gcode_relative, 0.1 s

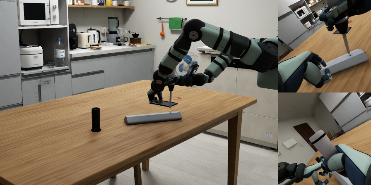R 556 182 978, -10 100 0, 100 10 -2, 0, tips 13 43 99, 18 45 104, 4 34 99, -9 40 99. L 563 249 866, -8 -30 -95, -96 28 0, 3, tips 14 -28 90, 15 -50 92, 6 -37 62, -8 -34 55. Base. Camera -448 1658 1326, 61 -76 -23, -78 -63 1

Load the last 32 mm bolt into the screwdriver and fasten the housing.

T1 G91 G1 X0.6 Y-1.3 Z0.0
T2 G91 G1 X0.0 Y0.0 Z0.0 A0.0 B0.0 C0.0 S2.7
